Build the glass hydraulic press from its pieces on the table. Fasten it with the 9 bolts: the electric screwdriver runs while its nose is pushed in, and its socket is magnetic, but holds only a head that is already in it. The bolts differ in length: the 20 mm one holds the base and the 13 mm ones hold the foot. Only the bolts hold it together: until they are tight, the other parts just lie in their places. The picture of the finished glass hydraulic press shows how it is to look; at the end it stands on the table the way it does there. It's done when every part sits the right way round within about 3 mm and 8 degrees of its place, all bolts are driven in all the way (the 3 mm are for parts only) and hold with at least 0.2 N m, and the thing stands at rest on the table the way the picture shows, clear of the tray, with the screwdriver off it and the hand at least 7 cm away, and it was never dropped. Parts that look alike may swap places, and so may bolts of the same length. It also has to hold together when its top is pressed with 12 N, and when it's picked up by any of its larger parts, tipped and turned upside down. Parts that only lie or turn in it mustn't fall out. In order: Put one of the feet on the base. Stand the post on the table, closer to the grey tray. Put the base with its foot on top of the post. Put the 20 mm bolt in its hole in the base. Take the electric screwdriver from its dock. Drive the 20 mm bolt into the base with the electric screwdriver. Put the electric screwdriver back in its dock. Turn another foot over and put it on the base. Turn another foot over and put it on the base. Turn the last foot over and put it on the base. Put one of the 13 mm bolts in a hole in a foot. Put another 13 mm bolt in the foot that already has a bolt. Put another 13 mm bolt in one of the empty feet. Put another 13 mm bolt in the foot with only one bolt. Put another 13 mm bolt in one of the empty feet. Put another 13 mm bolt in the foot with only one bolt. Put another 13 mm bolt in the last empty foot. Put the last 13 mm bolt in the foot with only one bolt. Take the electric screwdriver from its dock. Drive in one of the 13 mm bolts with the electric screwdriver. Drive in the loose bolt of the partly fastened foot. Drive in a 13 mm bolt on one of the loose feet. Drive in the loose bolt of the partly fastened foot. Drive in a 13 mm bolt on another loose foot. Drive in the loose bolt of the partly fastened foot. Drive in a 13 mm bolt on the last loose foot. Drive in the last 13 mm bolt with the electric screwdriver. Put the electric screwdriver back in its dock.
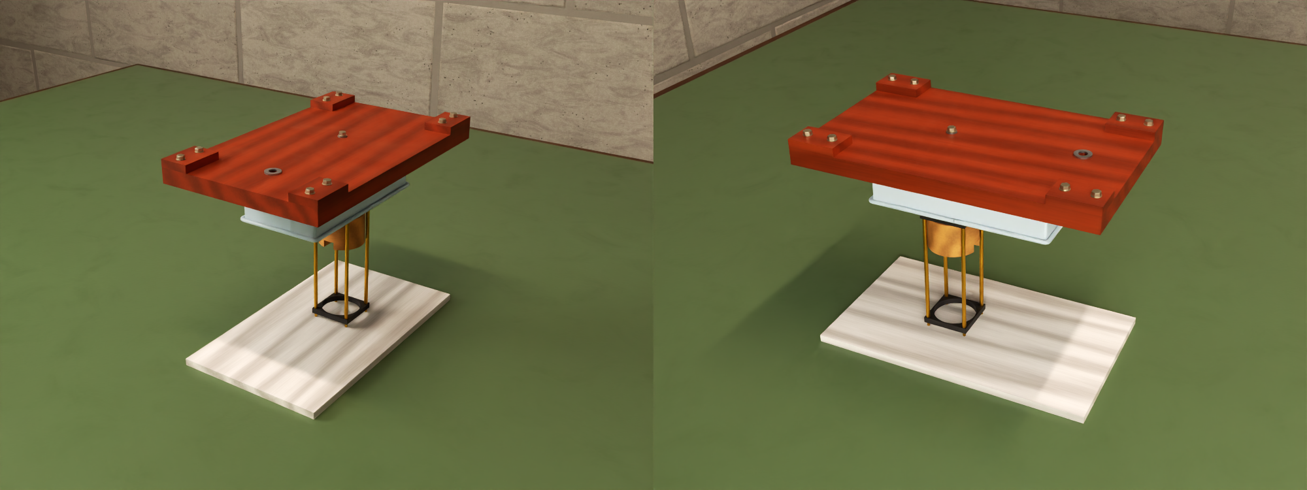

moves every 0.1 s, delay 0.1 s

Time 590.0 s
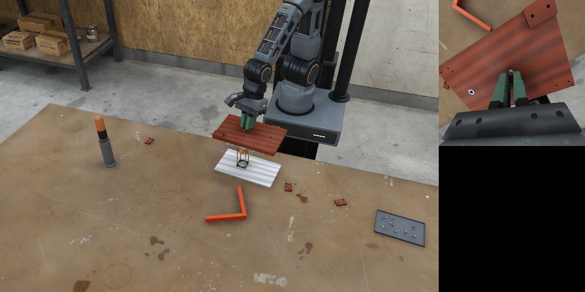C541 R530703510486596477426505567010e582603571

hold
hold
hold
hold
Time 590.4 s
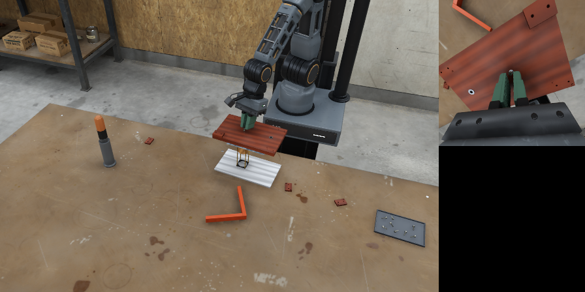C541 R530703510486596477426505567010e582603571

hold
hold
hold
hold
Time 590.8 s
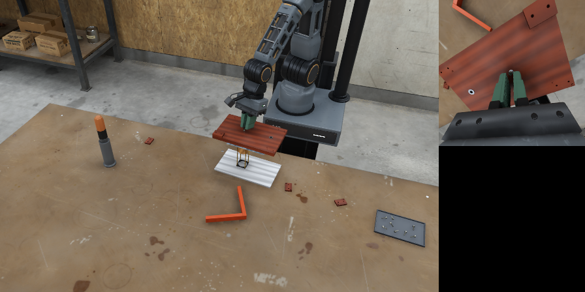C541 R530703510486596477426505567010e582603571

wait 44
R500498500
R500495500
R500491500
R500488500
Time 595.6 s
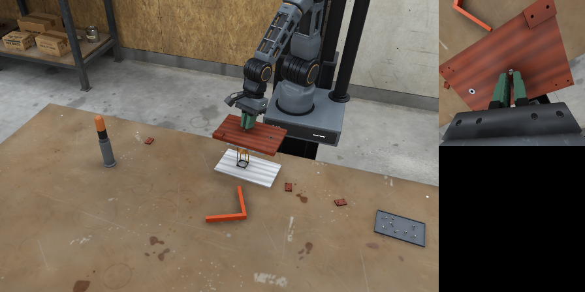C541 R531702510486596477426505567010e582603571

R494487497500502502500
R486488494501504504540
R477489491502506506540
R471490489502508507540
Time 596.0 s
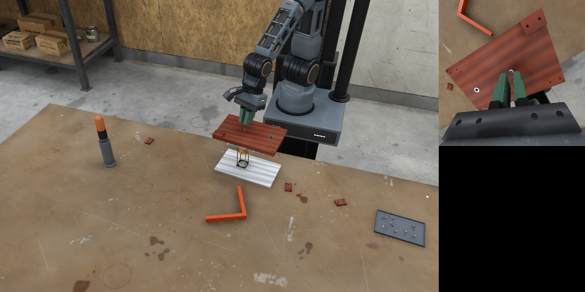C541 R528697508483596478428503569010e583603573

R466491488502510509540
R462493488502511510538
R459494488501512511500
R456496488501512512500
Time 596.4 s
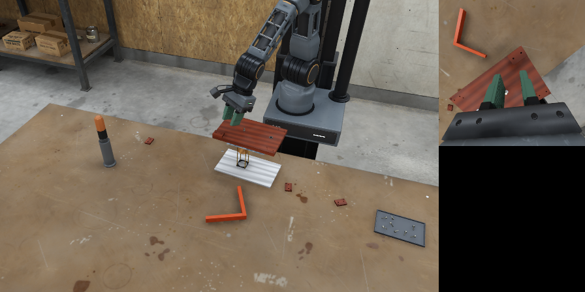C541 R514693504469594484439493579034e578604566

R455497489500512513500
R455497490500512513500
R455497491499512514500
R455498492499512514500
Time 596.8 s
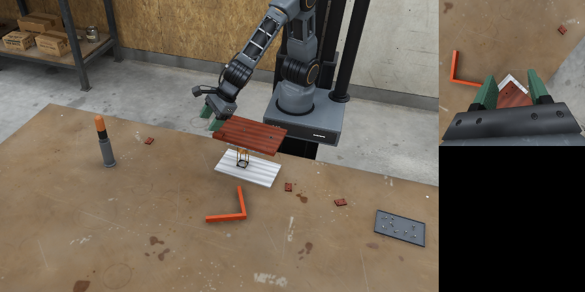C541 R495692499451587492456483588054e569606557

R456499493498512514500
R457500495498512514500
R458502497498512515500
R459503499497511515500
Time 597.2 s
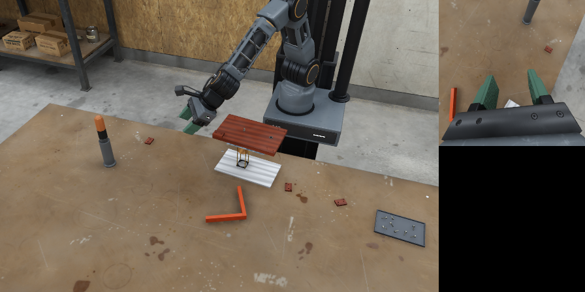C541 R476691496434575501476478595054e560611548

R461504500497511515500
R462504502497510515500
R464506503496509515500
R465506505496509516500
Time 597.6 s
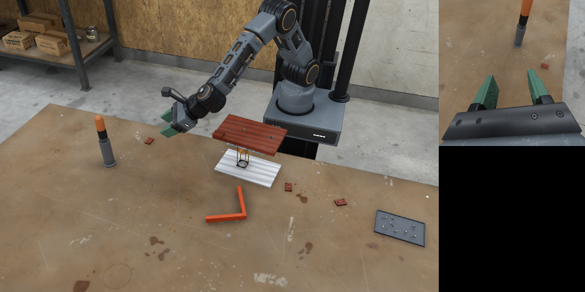C541 R459693496421560510496479598054e551618541

R466508506496509516500
R466509508496508515500
R467510510496506515500
R467510511496506515500
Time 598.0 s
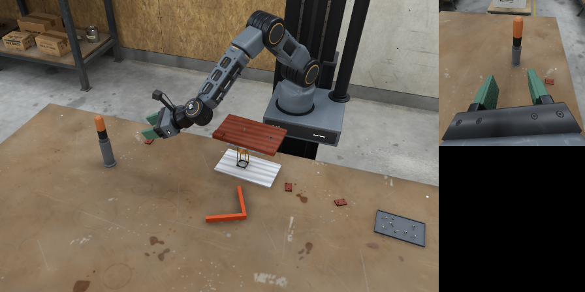C541 R444696498411542518513486598054e542627536

R468510511496505514500
R468510512496504513500
R468510512496503511500
R467510512497503508500
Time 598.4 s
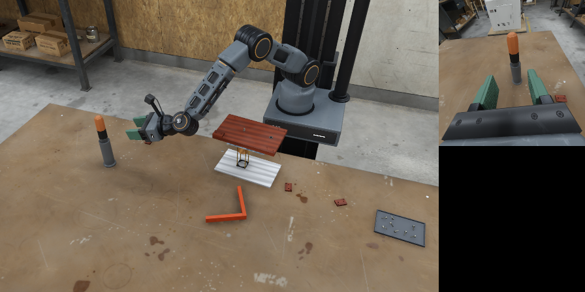C541 R431700503406525523522495597054e532638534

R466509511499502505500
R464508511
R465507510
R468506509
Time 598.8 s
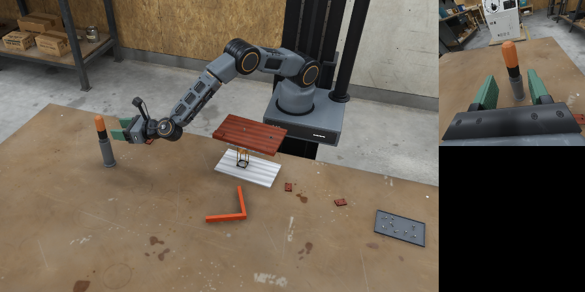C541 R416704508405517525526500597054e524650534

R474505508
R480504506
R488503504
hold
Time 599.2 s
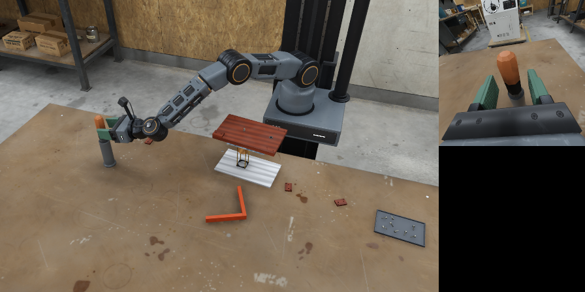C541 R404706511405518525526500597054e518660536

hold
hold
hold
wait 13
R497500500
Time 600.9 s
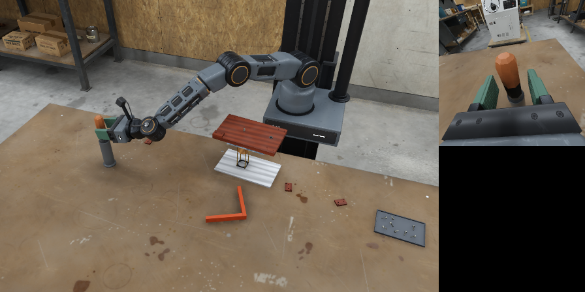C541 R403706511405518525525500597054e518661536

R492501502
R489502503
R489502503
R492501502
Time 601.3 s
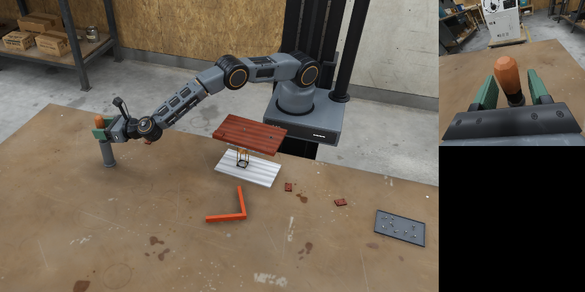C541 R400706512405518525525500597054e517665537

R494501501
R496501500
hold
hold
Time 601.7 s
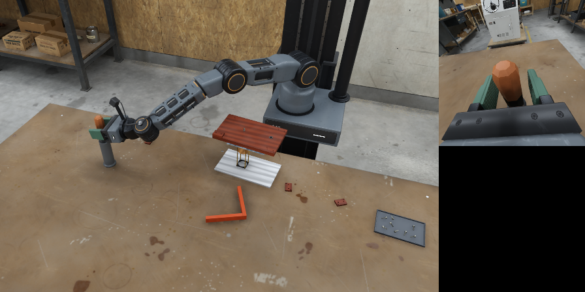C541 R397707513405518525525500597054e515669537

R500499500500500500460
R500499500500500500460
R500500500500500500460
hold
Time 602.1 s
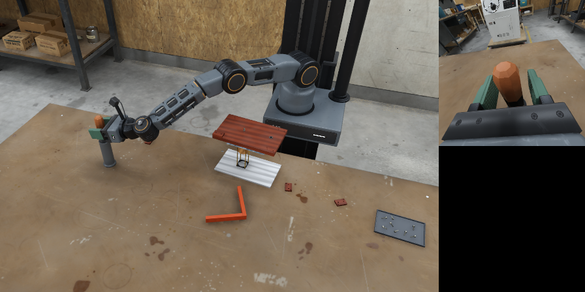C541 R397707513405518525525500597054e515669537

R500500500500500500460
R500500500500500500460
R500500500500500500467
hold
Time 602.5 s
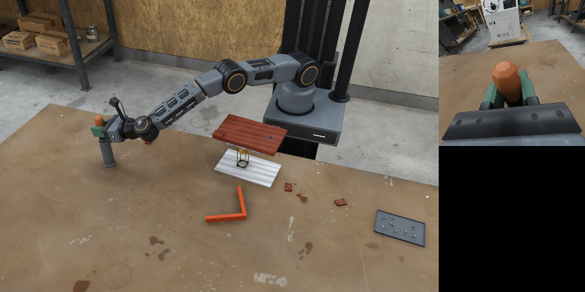C541 R397707513405518525525500597029e515669537

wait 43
R500499500
R500496500
R500491500
R501481500
R501473500
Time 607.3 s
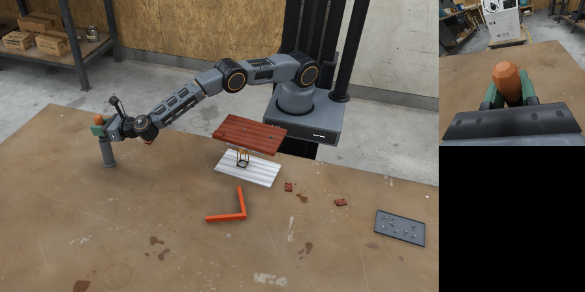C541 R397705513405518525525499597029e516668537

R500468500
R500464500
R500461500
R500461500
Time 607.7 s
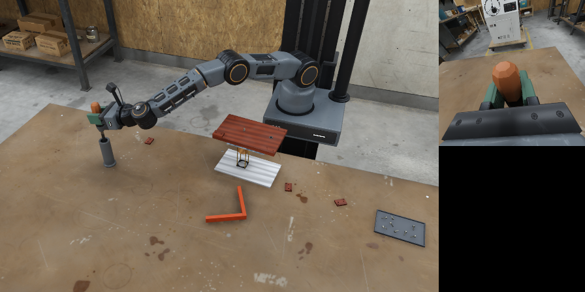C541 R397691513405518525525499597029e517661538

R500463500
R501466500
R506469498
R513472496500501500500
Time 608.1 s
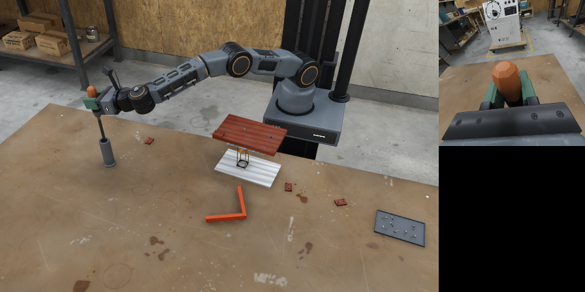C541 R398678513405518525525500597029e519654539

R521475495500502500500
R526476495
R531478495500502500500
R535480494500502500500
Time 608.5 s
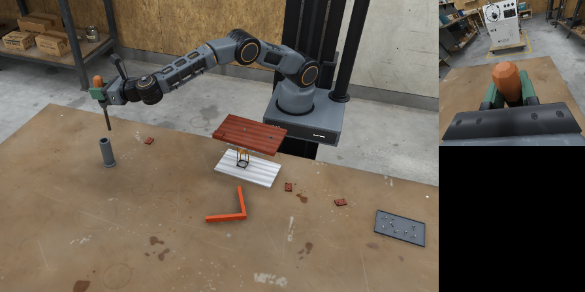C541 R407666510405518527527500596029e525643539

R540483494500502500500
R543485494500502500500
R546486495
R548487496
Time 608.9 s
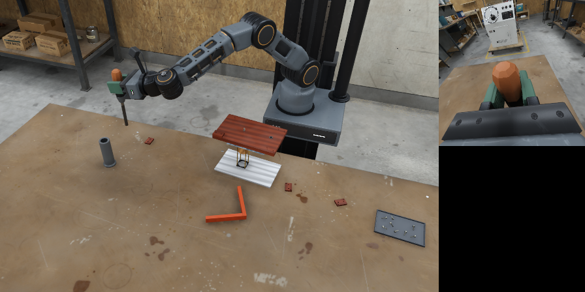C541 R424659508406518529529499596029e536629540

R549489497500501500500
R551490497
R552492497500501500500
R552493497
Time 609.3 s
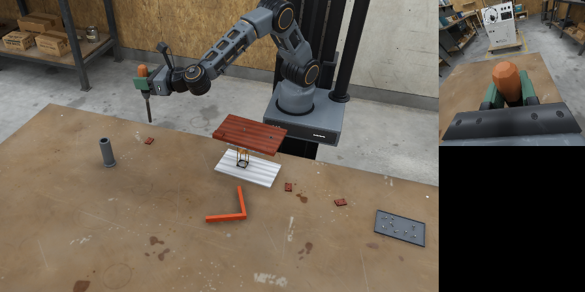C541 R446654506406518529530499596029e550617544

R552494498
R554494498
R554495499
R553497500500500500500
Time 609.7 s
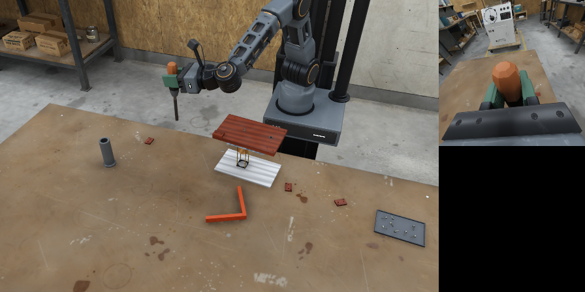C541 R468652505406517529530500595029e563610549

R553498502
R553498502500499500500
R552500502
R550502502500499500500
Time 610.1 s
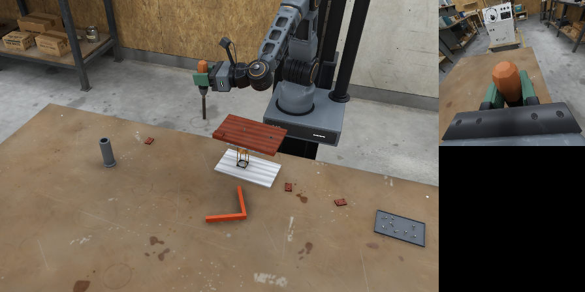C541 R488651506406518528529500596029e574605557

R547503503
R544503504500499500500
R540505504
R535506504500499500500
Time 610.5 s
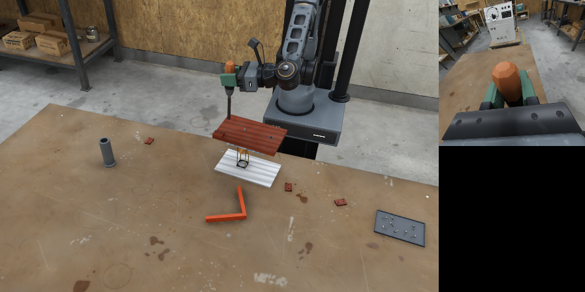C541 R511652507405518526526500596029e581604564

R529509503
R522511503
R512513502
R504515500500500500500
